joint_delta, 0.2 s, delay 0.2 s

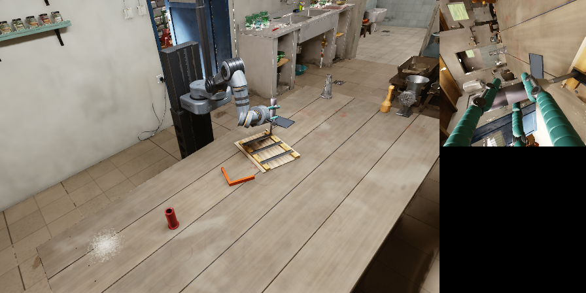R joints 2 17 49 115 31 94 46, 494 164 929, -14 93 -33, 53 -21 -82, 52. Torso joints 703. Base. Camera 1296 -894 1657, -64 51 -58, 67 73 -10

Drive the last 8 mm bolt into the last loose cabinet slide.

R422514385565561353622461 B500500500
